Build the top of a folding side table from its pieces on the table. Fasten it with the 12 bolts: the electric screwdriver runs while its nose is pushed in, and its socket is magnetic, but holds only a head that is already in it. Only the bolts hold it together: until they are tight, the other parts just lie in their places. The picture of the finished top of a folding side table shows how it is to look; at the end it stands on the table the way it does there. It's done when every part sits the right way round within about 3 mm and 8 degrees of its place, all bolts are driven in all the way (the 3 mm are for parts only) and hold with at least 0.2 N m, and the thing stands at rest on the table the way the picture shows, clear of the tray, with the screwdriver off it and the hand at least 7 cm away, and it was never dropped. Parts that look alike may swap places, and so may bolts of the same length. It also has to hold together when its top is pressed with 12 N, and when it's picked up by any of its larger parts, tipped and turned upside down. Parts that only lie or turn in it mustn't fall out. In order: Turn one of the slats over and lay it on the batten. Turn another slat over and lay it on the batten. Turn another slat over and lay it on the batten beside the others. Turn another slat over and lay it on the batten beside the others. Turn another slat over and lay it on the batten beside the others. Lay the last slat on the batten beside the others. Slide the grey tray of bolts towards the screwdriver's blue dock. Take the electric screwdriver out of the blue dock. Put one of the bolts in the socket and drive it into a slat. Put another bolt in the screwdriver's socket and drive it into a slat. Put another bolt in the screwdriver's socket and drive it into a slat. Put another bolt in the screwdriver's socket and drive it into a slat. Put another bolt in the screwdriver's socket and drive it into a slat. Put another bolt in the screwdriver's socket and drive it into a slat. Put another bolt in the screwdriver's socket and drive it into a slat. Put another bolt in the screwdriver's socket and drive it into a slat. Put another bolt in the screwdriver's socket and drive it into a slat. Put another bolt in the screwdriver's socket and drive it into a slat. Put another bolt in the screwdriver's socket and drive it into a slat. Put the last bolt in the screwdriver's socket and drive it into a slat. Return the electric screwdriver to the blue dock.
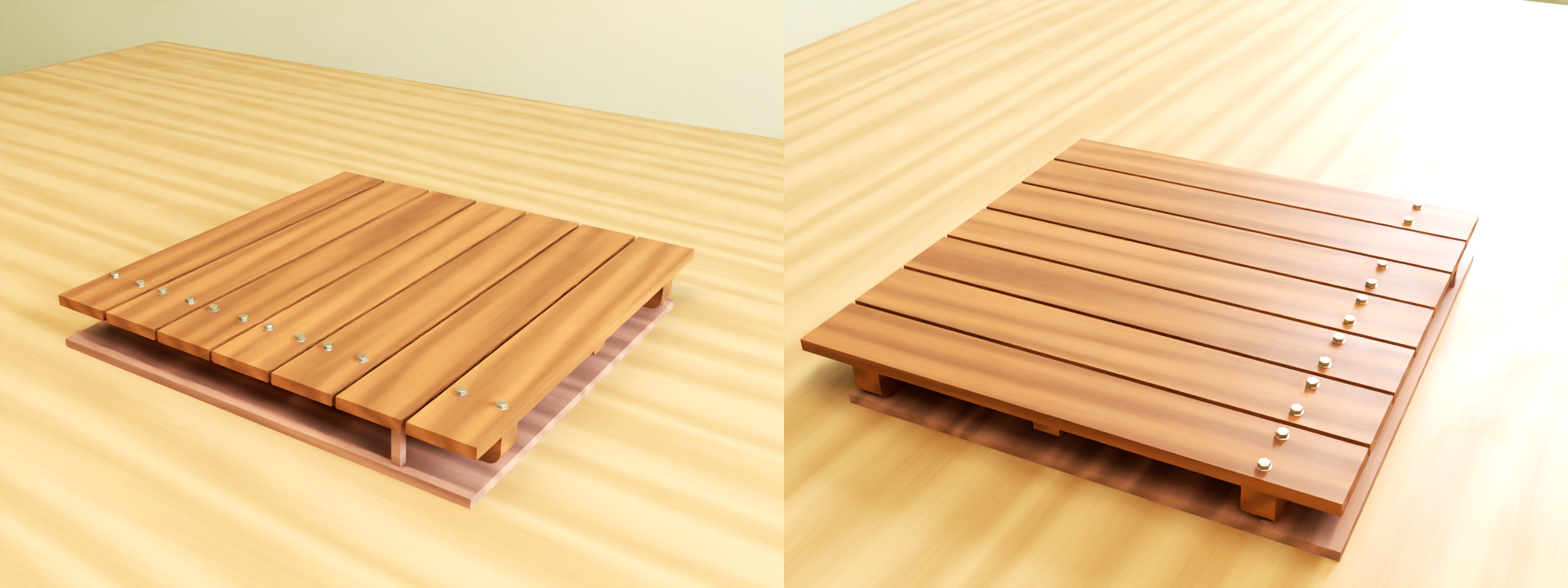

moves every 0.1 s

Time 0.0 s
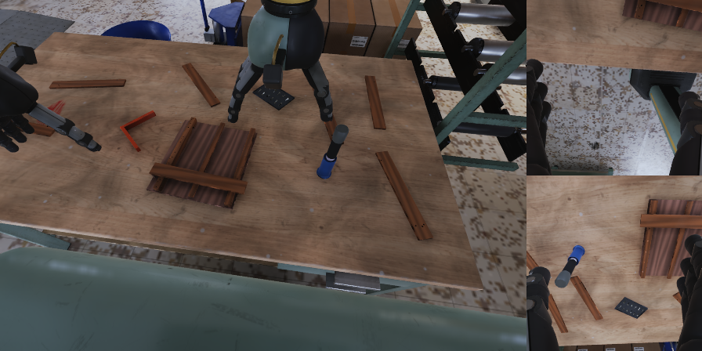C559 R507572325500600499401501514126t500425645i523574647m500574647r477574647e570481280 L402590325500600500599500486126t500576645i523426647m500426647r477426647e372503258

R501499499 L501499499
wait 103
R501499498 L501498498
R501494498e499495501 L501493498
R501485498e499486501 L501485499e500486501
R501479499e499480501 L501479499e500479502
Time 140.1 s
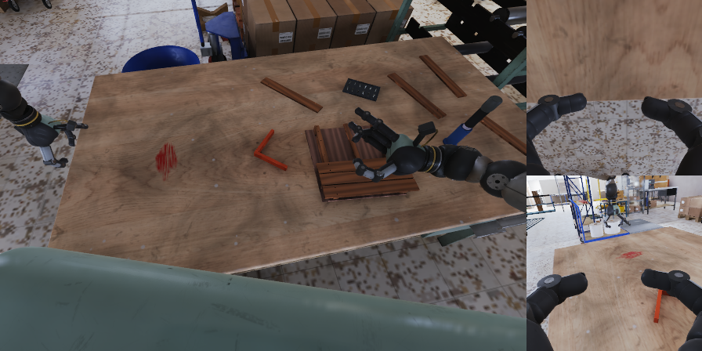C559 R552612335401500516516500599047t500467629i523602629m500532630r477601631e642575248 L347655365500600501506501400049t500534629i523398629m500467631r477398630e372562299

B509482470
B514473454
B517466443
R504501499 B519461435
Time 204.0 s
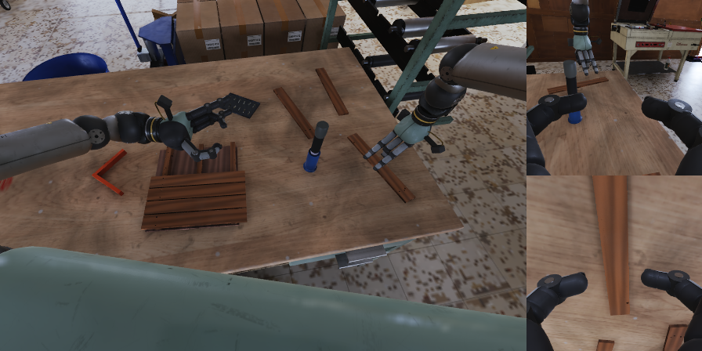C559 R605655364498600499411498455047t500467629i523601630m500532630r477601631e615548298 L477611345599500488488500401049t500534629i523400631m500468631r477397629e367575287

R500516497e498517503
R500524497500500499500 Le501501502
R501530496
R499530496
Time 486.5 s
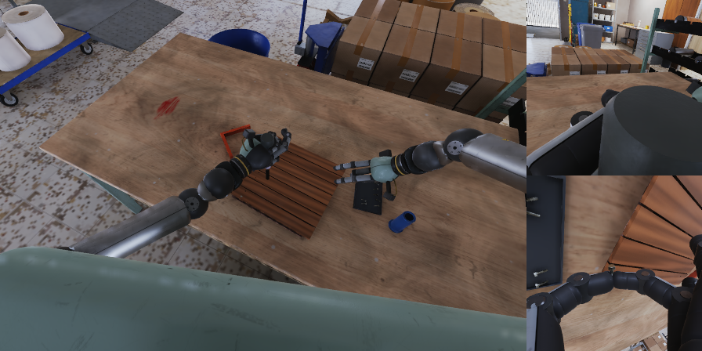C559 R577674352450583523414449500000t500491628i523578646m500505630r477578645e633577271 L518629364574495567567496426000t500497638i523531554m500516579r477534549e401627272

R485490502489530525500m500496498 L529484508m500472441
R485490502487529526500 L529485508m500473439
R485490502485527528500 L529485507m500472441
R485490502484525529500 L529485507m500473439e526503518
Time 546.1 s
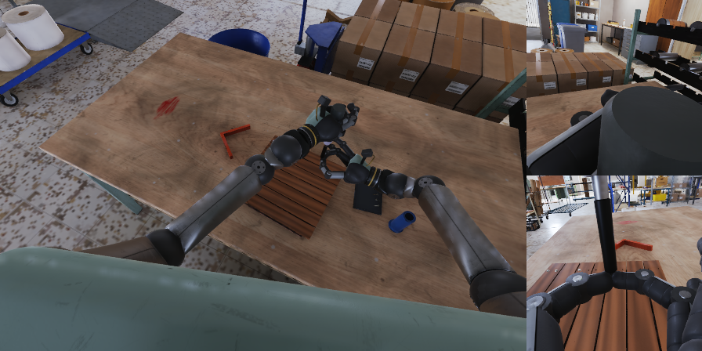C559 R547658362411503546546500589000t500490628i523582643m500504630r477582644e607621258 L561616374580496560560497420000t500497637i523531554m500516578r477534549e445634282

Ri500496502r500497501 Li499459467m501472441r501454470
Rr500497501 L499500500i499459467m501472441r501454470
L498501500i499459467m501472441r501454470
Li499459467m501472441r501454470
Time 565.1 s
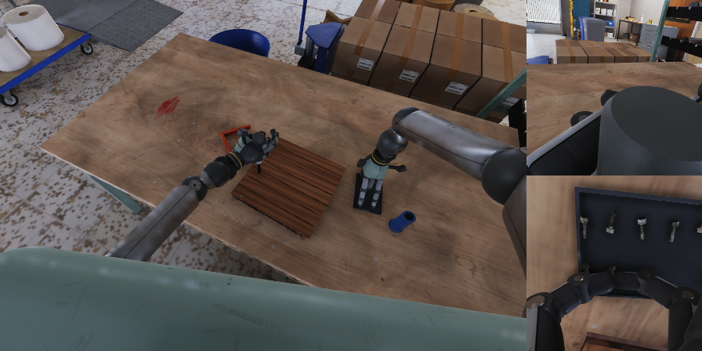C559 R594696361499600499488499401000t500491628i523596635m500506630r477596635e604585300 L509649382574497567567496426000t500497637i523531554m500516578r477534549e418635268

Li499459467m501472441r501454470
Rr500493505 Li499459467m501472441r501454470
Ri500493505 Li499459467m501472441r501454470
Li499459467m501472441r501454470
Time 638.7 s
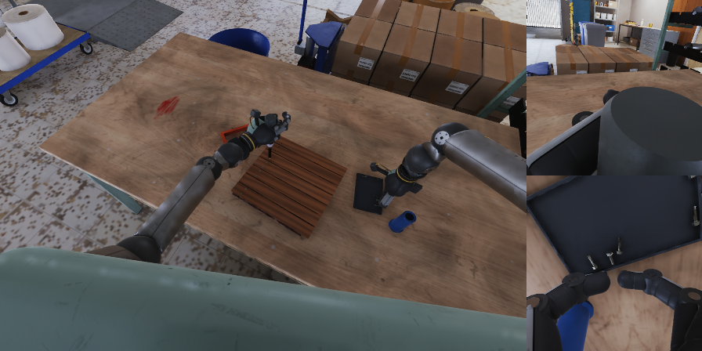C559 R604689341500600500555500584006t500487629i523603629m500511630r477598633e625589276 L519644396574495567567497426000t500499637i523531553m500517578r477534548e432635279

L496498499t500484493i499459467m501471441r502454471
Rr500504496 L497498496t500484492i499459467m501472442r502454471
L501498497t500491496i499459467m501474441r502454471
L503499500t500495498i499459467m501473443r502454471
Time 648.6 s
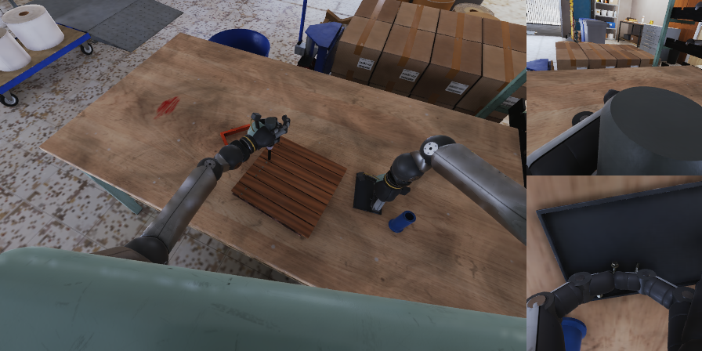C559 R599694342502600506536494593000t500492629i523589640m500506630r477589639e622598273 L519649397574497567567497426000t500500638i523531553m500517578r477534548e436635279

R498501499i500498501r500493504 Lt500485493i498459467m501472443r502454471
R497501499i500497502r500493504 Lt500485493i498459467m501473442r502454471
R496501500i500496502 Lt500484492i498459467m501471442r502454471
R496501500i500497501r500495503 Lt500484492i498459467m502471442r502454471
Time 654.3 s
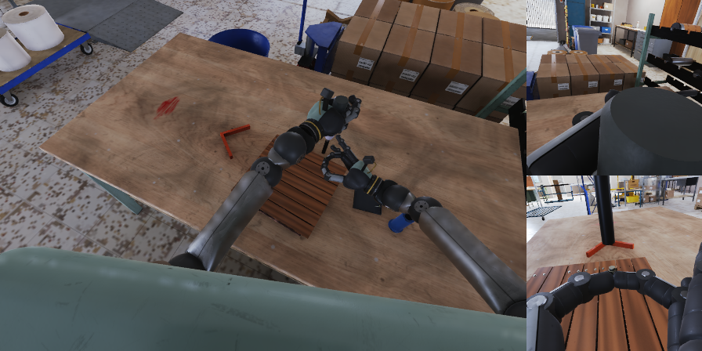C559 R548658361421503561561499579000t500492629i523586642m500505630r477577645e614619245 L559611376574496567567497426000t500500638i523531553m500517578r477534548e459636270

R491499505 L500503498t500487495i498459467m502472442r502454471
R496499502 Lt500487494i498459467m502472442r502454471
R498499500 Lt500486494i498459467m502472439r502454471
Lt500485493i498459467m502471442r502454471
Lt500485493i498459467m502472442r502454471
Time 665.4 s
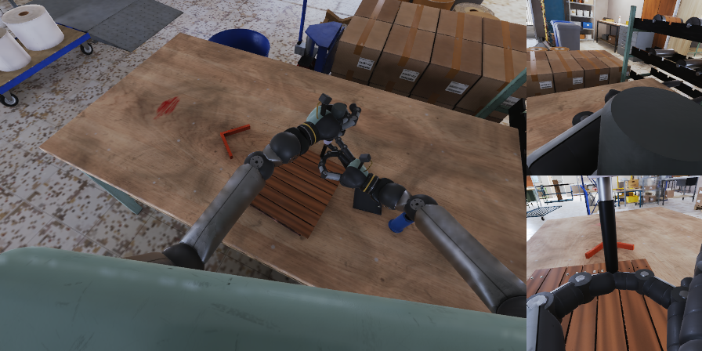C559 R547658362421503561561499579000t500493628i523587642m500504630r477577645e613620247 L561617375582497557557498418000t500501638i523531553m500517578r477534548e456636275

Lt500494498i498459467m502471442r502454471
Lt500492497i498459467m502472442r502454471
Lt500491497i498459467m502470442r502454471
Lt500490496i498459467m502471442r502454471
Lt500489496i498459467m502472442r502454471
Lt500488495i498459467m502472442r502454471
Lt500488495i498459467m502470442r502454471
Lt500487495i498459467m502471442r502454471
Lt500487494i498459467m502472443r502454471
Lt500486494i498459467m502472443r502454471
Lt500485493i498459467m502472440r502454471
Lt500485493i498459467m502471442r502454471
Lt500484492i498459467m502472443r502454471
Lt500484492i498459467m502473442r502454471
Li498459467m502474441r502454471
Lt500494497i498459467m502472443r502454471
Lt500496499i498459467m502473443r502454471
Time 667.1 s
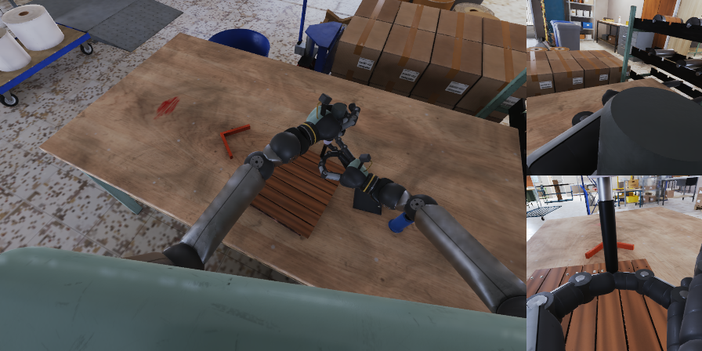C559 R547658362421503561561499579000t500493628i523587642m500504630r477577645e613620247 L561617375582497557557498418000t500498637i523531553m500517578r477534548e456636275

Lt500497499i498459467m502474441r502454471
Lt500496499i498459467m502471442r502454471
Lt500494498i498459467m502472440r502454471
Lt500492497i498459467m502474441r502454471
Lt500491496i498459467m502470442r502454471
Lt500490496i498459467m502471442r502454471
Lt500489495i498459467m502472442r502454471
Lt500488495i498459467m502470442r502454471
Lt500488495i498459467m502471442r502454471
Lt500487495i498459467m502472442r502454471
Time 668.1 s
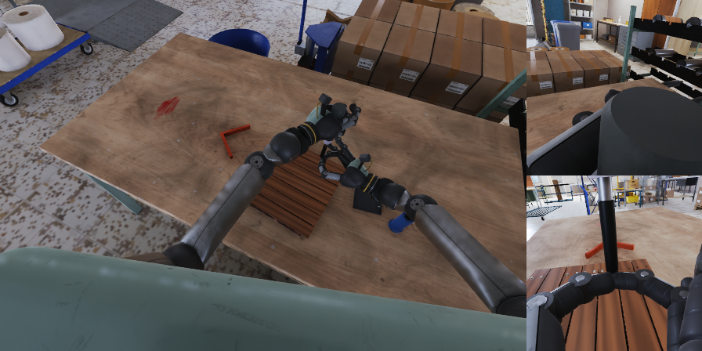C559 R547658362421503561561499579000t500493628i523587642m500504630r477577645e613620247 L561617375582497557557498418000t500500638i523531553m500517578r477534548e456636275

Lt500487494i498459467m502472443r502454471
Lt500486494i498459467m502472440r502454471
Lt500486493i498459467m502473440r502454471
Lt500485493i498459467m502471442r502454471
Lt500484493i498459467m502472443r502454471
Ri500503498 Lt500484492i498459467m502473442r502454471
Rt500500499i500504497m500498498r500506497 Lt500484492i498459467m502473439r502454471
Rt500495501i500511492m500505500r500515492 Lt500493497i498459467m502471442r502454471
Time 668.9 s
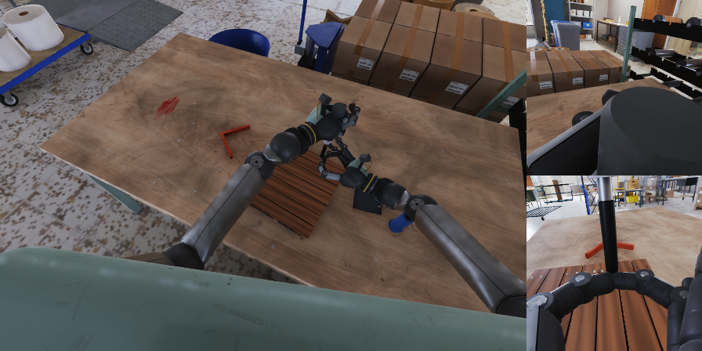C559 R547658362421503561561499579000t500492627i523588641m500504630r477580644e613620247 L561617375582497557557498418000t500498637i523531553m500517578r477534548e456636275

Rt500491502m500510501r500518489 Lt500496499i498459467m502471442r502454471
Rt500491502m500510501 Lt500497499i498459467m502471442r502454471
Rt500491502r500513490 Lt500496499i498459467m502473440r502454471
Rt500495501i500504496 Lt500494498i498459467m502474441r502454471
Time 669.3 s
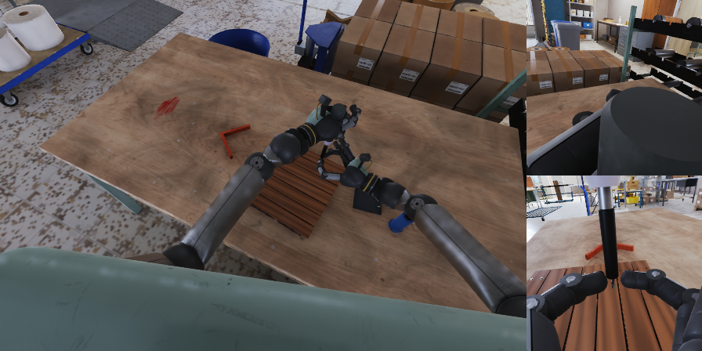C559 R547657363421503561561499579011t500485629i523597634m500514630r477596634e613620247 L561618375582497557557497418000t500502639i523531553m500517578r477534548e456636275

Rt500498500i500504496 Lt500492497i498459467m502470442r502454471
R500500498 Lt500491496i498459467m502471442r502454471
R503500496t500501500i500507494 L499493499t500490495i498459467m502472442r502454471
R507499493 L498490499t500489495i498459467m502470442r502454471
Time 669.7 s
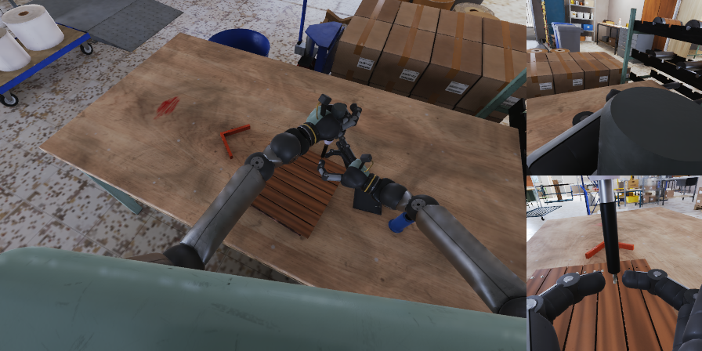C559 R548658362421503561561499579014t500483629i523599632m500515631r477602629e613620247 L561616375582496557557497418000t500501638i523531553m500517578r477534548e456636274

R514499487501500498500 L491492503500499500500t500488495i498459467m502471442r502454471
R521500483503499495500t500501500i500502498 L482499509t500488495i498459467m502472442r502454471
R523501485508498484500 L473508516499498501500t500487495i498459467m502473442r502454471
R522504490514496472500 L466515521499497501500t500487494i498459467m502470442r502454471
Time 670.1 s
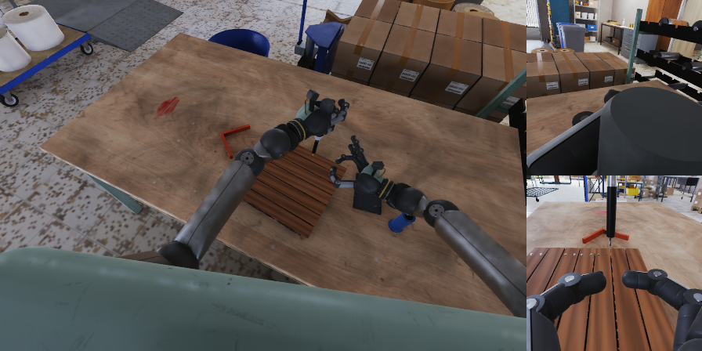C559 R557659356421512560558482579013t500484629i523603629m500515631r477602629e620615242 L553618381580496560559497420000t500500638i523531553m500517578r477534548e453636276

R519505494516493467500m500499500 L464519522500497500500t500486494i498459467m502471442r502454471
R517505495517491465500t500501500 L463520523500497500500i498459467m502472443r502454471
R517505496516488466500t500502499i500499501m500497499r500499501 L463520523500497501500t500485493i498459467m502472443r502454471e481498509
R517505495516486466500t500503499i500494505m500495498r500495504 L463520523500496501500t500485493i498459467m502472440r502454471
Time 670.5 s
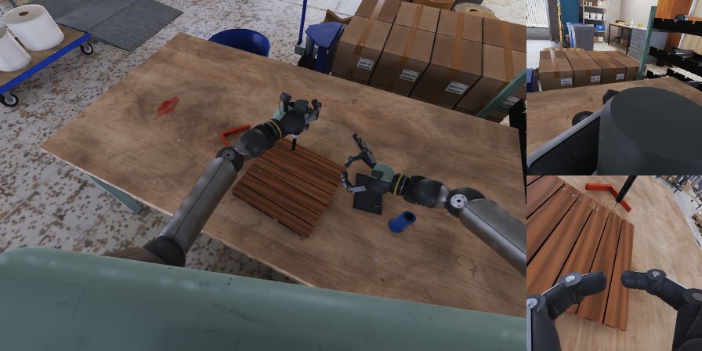C559 R566662354425538555525439576011t500485629i523602629m500513630r477602630e629603244 L537627391577496563563498423000t500498637i523531553m500517578r477534548e445636278

R517505495515484467500t500501500i500500499m500499500r500501500 L464520523499496500500t500484493i498459467m502471442r502454471
R516505495514482467500i500501499 L466518521499497500500t500484492i498459467m502471442r502454471
R517505496514480468500 L471518518t500489495i498459467m502473440r502454471
R517506495512478470500 L478518513499498501500t500495498i498459467m502471442r502454471
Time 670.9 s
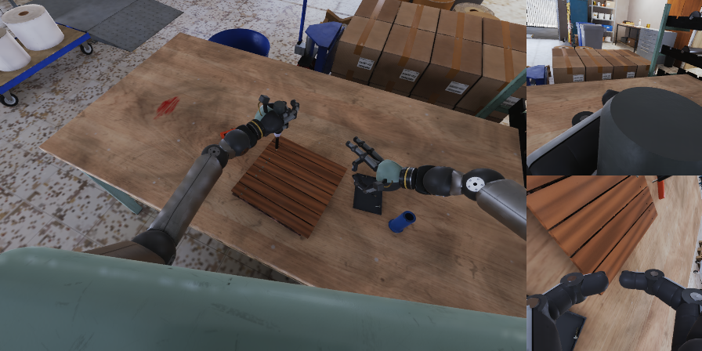C559 R573666352435561546472425560009t500485629i523602629m500512630r477602629e635593248 L524636400575496566566497425000t500498637i523531553m500517578r477534548e439634282

R516506495511476471500 L487518507t500497499i498459467m502471442r502454471
R516505496510474471500t500501500 L494517502t500497499i498459467m502473440r502454471
R516505496509473472500 L499512499t500492497i498459467m502474441r502454471
R516505496507471474500m500499500 L499507499t500490496i498459467m502474441r502454471
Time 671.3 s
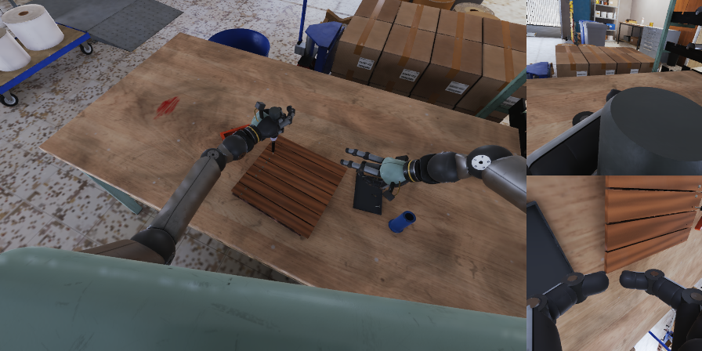C559 R580668350448578535429437532009t500486629i523602629m500512630r477603629e635587255 L522643401574496567567497426000t500502639i523531553m500517578r477534548e439634283

R515506495505470475500t500501499i500499501m500498499r500499501 L499503499t500489495i498459467m502471442r502454471
R515506496505468476500t500501500i500501500m500499500r500500499 L499502499t500488495i498459467m502472440r502454471
R516506496503467477500t500501499i500499501m500498499r500499501 L499501499t500487494i498459467m502474441r502454471
R516506497501467478500t500503499i500496504m500496499r500495504 L499501499t500487494i498459467m502470442r502454471
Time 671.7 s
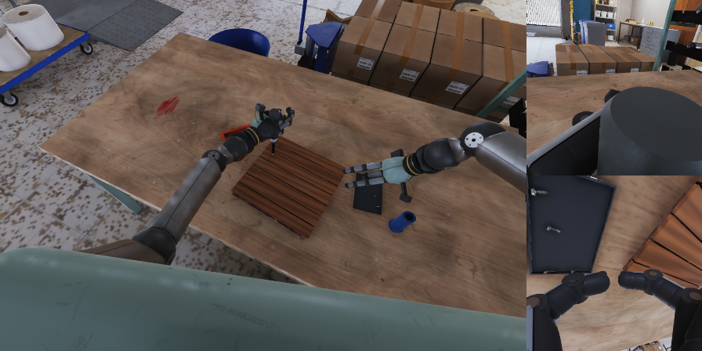C559 R589672348467593519406471482006t500487628i523602630m500511630r477602629e633584265 L522644401574496567567497426000t500500638i523531553m500517578r477534548e439634283

R515506497499466480500i500493506m500495498r500494505 L501500500t500486494i498459467m502471442r502454471
R515507496497465481500t500500501i500502498m500501501r500501499 L502499501t500486494i498459467m502472442r502454471
R515507496496466484500e484491531 L499499500t500486494i498459467m502473442r502454471
R514508497495467486500t500499501m500503502 L495499498500500500500t500488495i498459467m502470442r502454471
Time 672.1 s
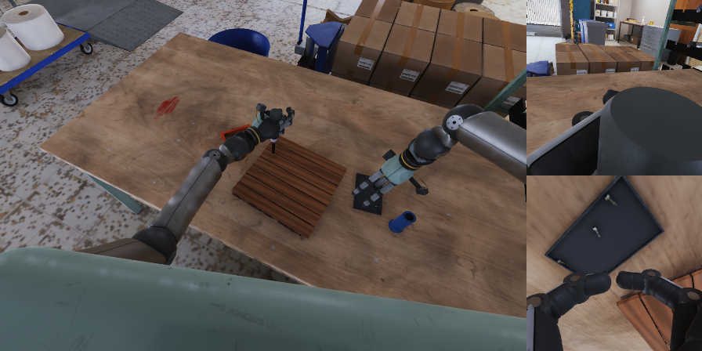C559 R597676347487599503423492437005t500488629i523601630m500510630r477601630e628580277 L522645402574497567567497426000t500499638i523531553m500517578r477534548e440634283

R511514497495474489500m500501501 L497499496t500487494i498459467m502473439r502454471
R506521497496483493500 L501498496i498459467m502471442r502454471
R503523497498490496500 L502498499t500486494i498459467m502473439r502454471
R500519498 L499498503t500486493i498459467m502472440r502454471
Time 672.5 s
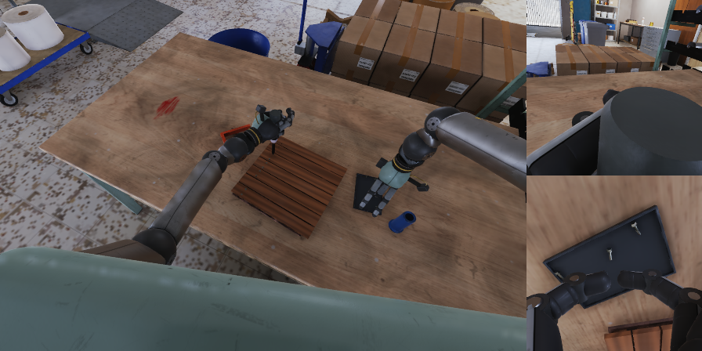C559 R600685346496600496439494421005t500488629i523603629m500511631r477602629e622582284 L522645401574496567567497426000t500499638i523531553m500517578r477534548e440634282

R499514499500500499500 L497498501t500485493i498459467m502473440r502454471
R499508499 L496498496i498459467m502474441r502454471
R498503499 L499499496t500484492i498459467m502472442r502454471
L503498499i498459467m502474440r502454471
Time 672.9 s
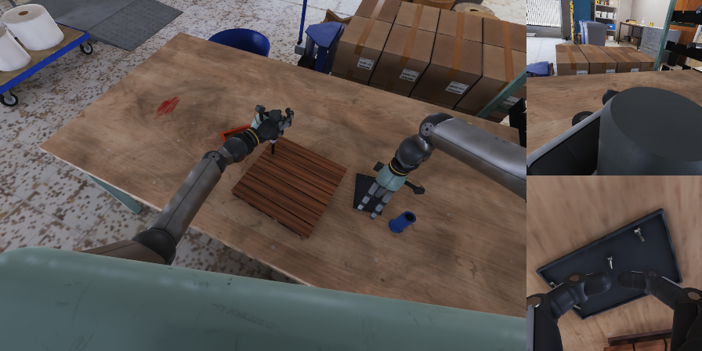C559 R600689346497600496439495421005t500488629i523603629m500511631r477602629e620584285 L522645401574496567567497426000t500498637i523531553m500517578r477534548e440634282

L502499500t500493497i498459467m502472442r502454471
L499500500t500496498i498459467m502474440r502454471
Lt500497499i498459467m502472442r502454471
Lt500493498i498459467m502474440r502454471
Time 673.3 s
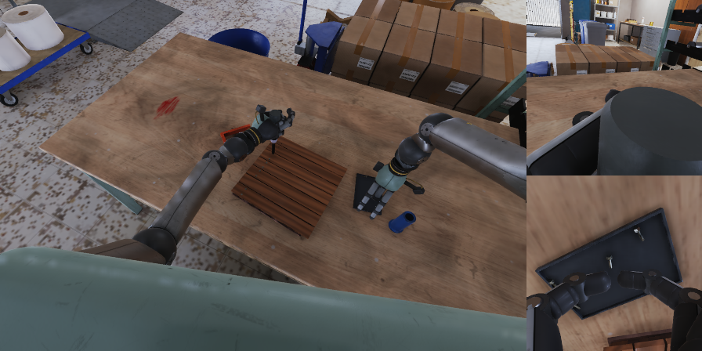C559 R600689346497600496439495421005t500488629i523603629m500511631r477602629e620584285 L522645401574496567567497426000t500501638i523531553m500517578r477534548e440634283

Lt500491497i498459467m502472443r502454471
Lt500490496i498459467m502472440r502454471
Lt500489495i498459467m502472440r502454471
Lt500488495i498459467m502474441r502454471
Lt500487494i498459467m502470442r502454471
Lt500487494i498459467m502471442r502454471
Lt500486494i498459467m502472442r502454471
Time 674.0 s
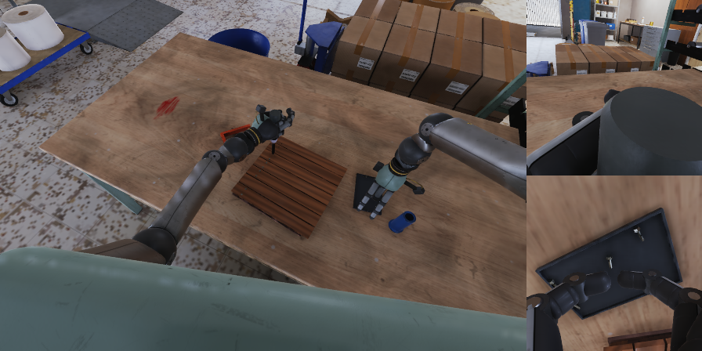C559 R600689346497600496439495421005t500488629i523603629m500511631r477602629e620584285 L522645401574496567567497426000t500500638i523531553m500517578r477534548e440634283

Lt500486494i498459467m502473442r502454471
Lt500486494i498459467m502470442r502454471
Lt500487494i498459467m502471442r502454471
Li498459467m502473440r502454471
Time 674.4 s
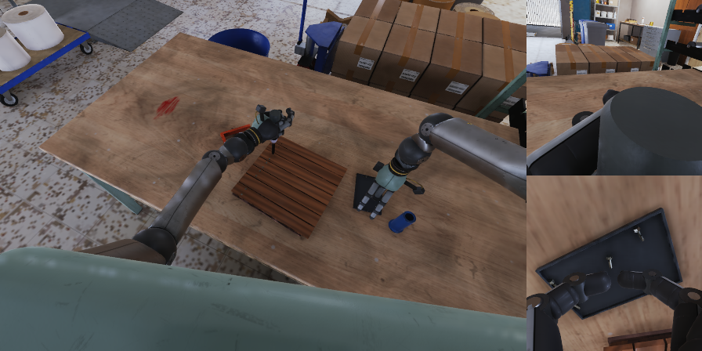C559 R600689346497600496439495421005t500488629i523603629m500511631r477602629e620584285 L522645401574496567567497426000t500499638i523531553m500517578r477534548e440634283

Lt500486494i498459467m502471442r502454471
Lt500486493i498459467m502471442r502454471
Lt500485493i498459467m502472442r502454471
Li498459467m502473442r502454471
Lt500484492i498459467m502473442r502454471
Lt500493497i498459467m502474441r502454471
Lt500496498i498459467m502472443r502454471
Lt500497499i498459467m502473443r502454471
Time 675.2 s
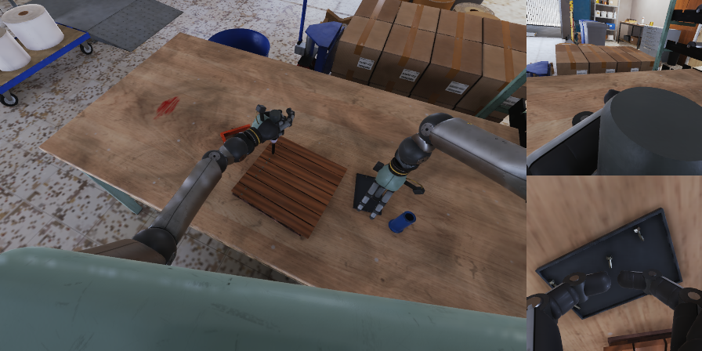C559 R600689346497600496439495421005t500488629i523603629m500511631r477602629e620584285 L522645401574496567567497426000t500500638i523531553m500517578r477534548e440634283

Lt500493497i498459467m502470442r502454471
Lt500491497i498459467m502471442r502454471
Lt500490496i498459467m502472442r502454471
L499499499t500489496i498459467m502472443r502454471
L498503499t500488495i498459467m502472440r502454471
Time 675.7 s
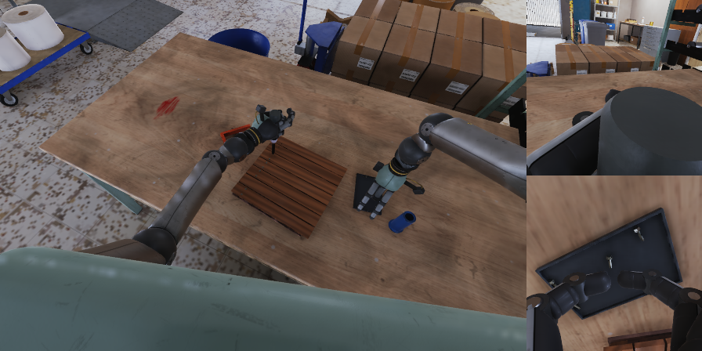C559 R600689346497600496439495421005t500488629i523603629m500511631r477602629e620584285 L522645401574496567567497426000t500501638i523531553m500517578r477534548e440634283

L498506499t500488495i498459467m502473440r502454471
L498508499t500487494i498459467m502474441r502454471
L499509499t500486494i498459467m502474441r502454471
L500508499i498459467m502471442r502454471
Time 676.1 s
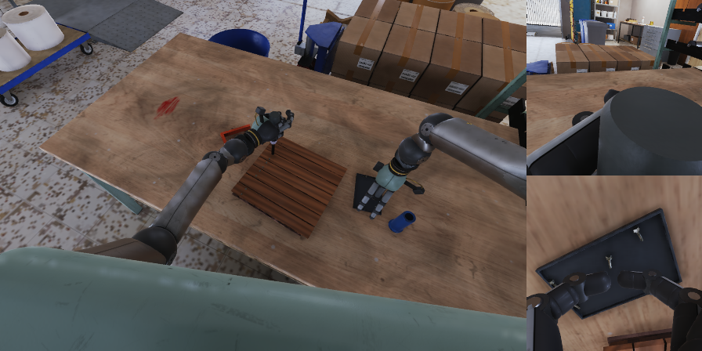C559 R600689346497600496439495421005t500488629i523603629m500511631r477602629e620584286 L522647402574496567567497426000t500500638i523531553m500517578r477534548e440634284

L500506499t500485493i498459467m502471442r502454471
Lt500487494i498459467m502473440r502454471
L499505499t500487494i498459467m502473442r502454471
Lt500486493i498459467m502474441r502454471
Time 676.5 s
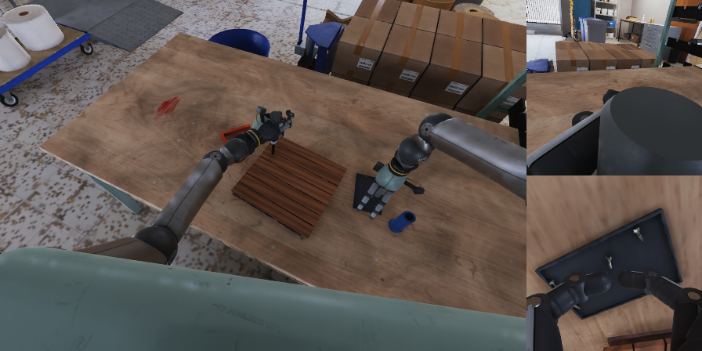C559 R600689346497600496439495421005t500488629i523603629m500511631r477602629e620584286 L523648402574498567567497426000t500499638i523531553m500517578r477534548e440633284

Li498459467m502472443r502454471
Lt500485493i498459467m502473443r502454471
Lt500485493i498459467m502474441r502454471
Li498459467m502472443r502454471
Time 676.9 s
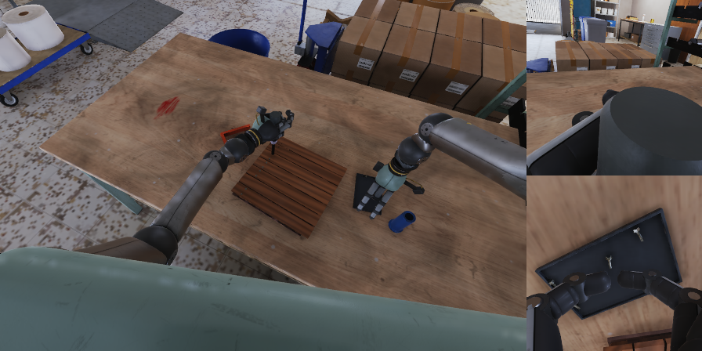C559 R600689346497600496439495421005t500488629i523603629m500511631r477602629e620584286 L523648402574498567567497426000t500498637i523531553m500517578r477534548e440633284

Lt500492497i498459467m502473443r502454471
Lt500496498i498459467m502474441r502454471e509501499
Li498459467m502472443r502454471
Lt500493497i498459467m502472440r502454471
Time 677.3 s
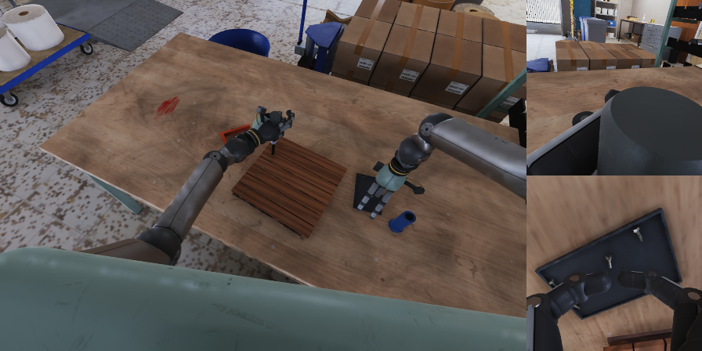C559 R600689346497600496439495421005t500488629i523603629m500511631r477602629e620584286 L523648402574498567567497426000t500500638i523531553m500517578r477534548e442634283

Lt500491496i498459467m502471442r502454471
Lt500490496i498459467m502472443r502454471
Lt500489496i498459467m502472443r502454471
Lt500488495i498459467m502472440r502454471
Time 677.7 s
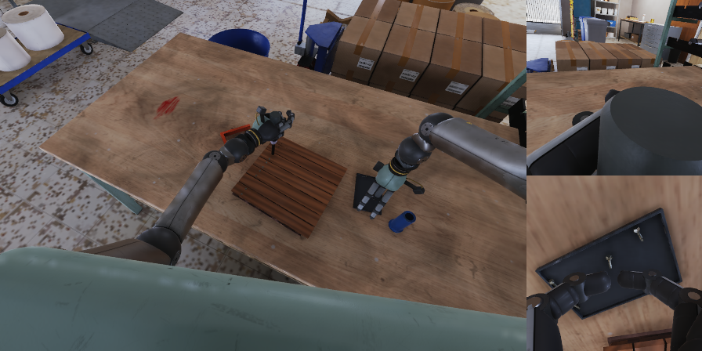C559 R600689346497600496439495421005t500488629i523603629m500511631r477602629e620584286 L523648402574498567567497426000t500500638i523531553m500517578r477534548e442634283

L499505498t500487495i498459467m502472440r502454471
Li498459467m502474441r502454471
Lt500486494i498459467m502470442r502454471
Li498459467m502471442r502454471
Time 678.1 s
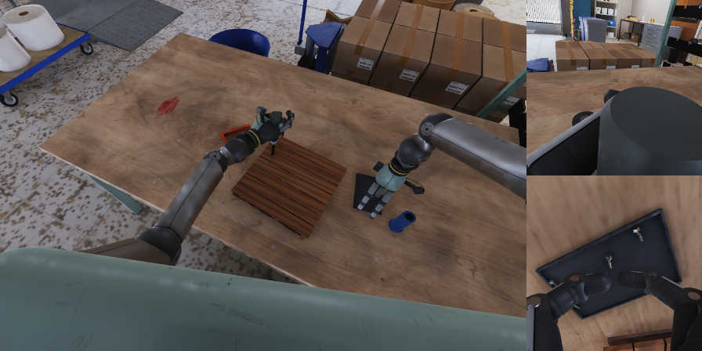C559 R600689346497600496439495421005t500488629i523603629m500511631r477602629e620584286 L523648402574498567567497426000t500500638i523531553m500517578r477534548e442634284

Lt500485493i498459467m502473440r502454471
Lt500487494i498459467m502474441r502454471
Lt500486494i498459467m502472443r502454471
Lt500486493i498459467m502472440r502454471
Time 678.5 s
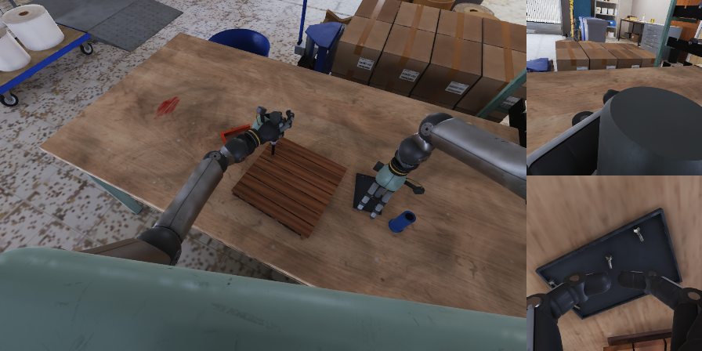C559 R600689346497600496439495421005t500488629i523603629m500511631r477602629e620584286 L523648402574498567567497426000t500499638i523531553m500517578r477534548e442634283

Li498459467m502471442r502454471
Lt500485492i498459467m502473439r502454471
Li498459467m502471442r502454471
Lt500484492i498459467m502473439r502454471
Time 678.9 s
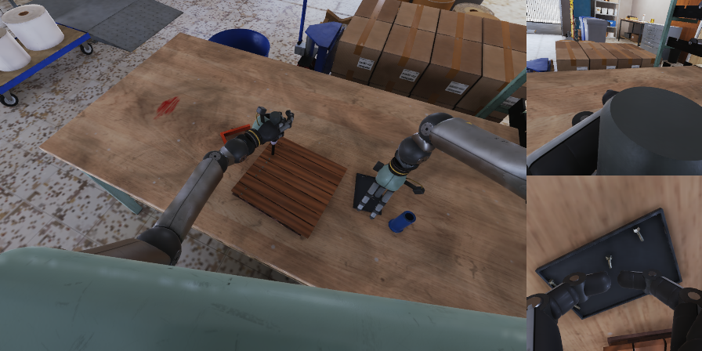C559 R600689346497600496439495421005t500488629i523603629m500511631r477602629e620584286 L523648402574498567567497426000t500498637i523531553m500517578r477534548e442634283

L498505498i498459467m502471442r502454471
Lt500487494i498459467m502473439r502454471
L499504498t500495498i498459467m502471442r502454471
Lt500497499i498459467m502473439r502454471
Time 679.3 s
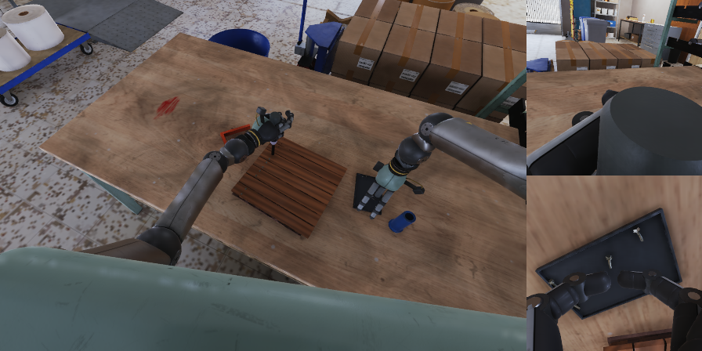C559 R600689346497600496439495421005t500488629i523603629m500511631r477602629e620584286 L523649402574498567567497426000t500498637i523531553m500517578r477534548e442634284

Lt500497499i498459467m502471442r502454471
Lt500496499i498459467m502470442r502454471
L499504498t500494498i498459467m502471442r502454471
Lt500492497i498459467m502472443r502454471
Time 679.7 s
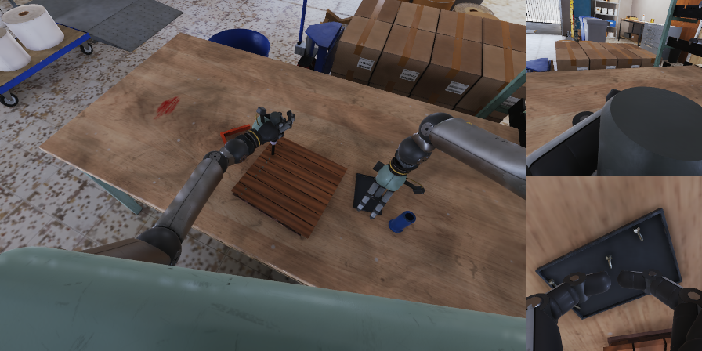C559 R600689346497600496439495421005t500488629i523603629m500511631r477602629e620584286 L523649402574498567567497426000t500502639i523531553m500517578r477534548e442634284

Lt500491497i498459467m502472443r502454471
Lt500490496i498459467m502472440r502454471
L499505498t500489496i498459467m502472440r502454471
Lt500488495i498459467m502474441r502454471
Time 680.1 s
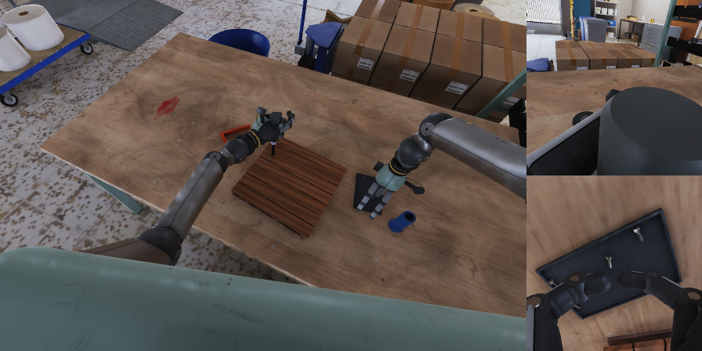C559 R600689346497600496439495421005t500488629i523603629m500511631r477602629e620584286 L523649402574498567567497426000t500501639i523531553m500517578r477534548e442634284

L499504498t500487495i498459467m502470442r502454471
Lt500487494i498459467m502471442r502454471
Lt500486494i498459467m502472442r502454471
R499501500500499500500 L499505498i498459467m502473442r502454471
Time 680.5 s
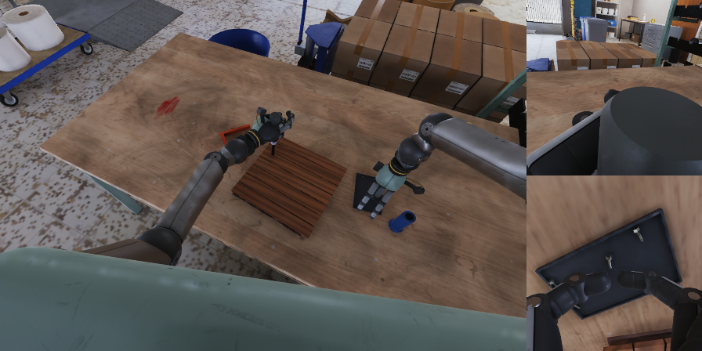C559 R600689346497600496439495421005t500488629i523603629m500511631r477602629e620584286 L523649402574498567567497426000t500500638i523531553m500517578r477534548e443634283

R499502501500498500500 Lt500485493i498459467m502470442r502454471
R499504500500497500500 Lt500485493i498459467m502471442r502454471
R499504500500496500500 Lt500484492i498459467m502473440r502454471
R499505500500496500500 Lt500484492i498459467m502471442r502454471
